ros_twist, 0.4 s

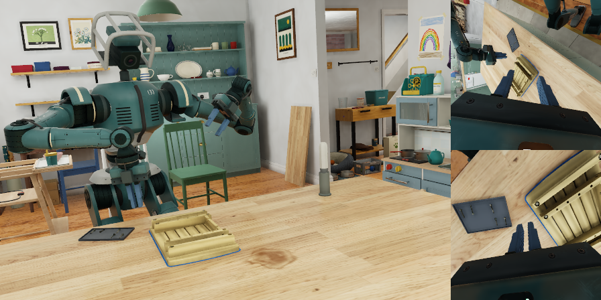R 452 -190 107, 2 9 -100, 64 76 8, 10. L 375 173 290, 0 -70 -71, 0 71 -70, 48. Base. Camera 1581 -668 447, -79 58 -16, 60 80 -8

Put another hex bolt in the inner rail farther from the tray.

right_twist: {linear: {x: -0.091, y: -0.107, z: -0.024}, angular: {x: 0.69, y: 0.70, z: -0.13}}
right_gripper: {position: 0.010}
left_twist: {linear: {x: 0.000, y: 0.000, z: 0.000}, angular: {x: 0.00, y: 0.00, z: 0.00}}
left_gripper: {position: 0.048}
cmd_vel: {linear: {x: 0.000, y: 0.000}, angular: {z: 0.000}}
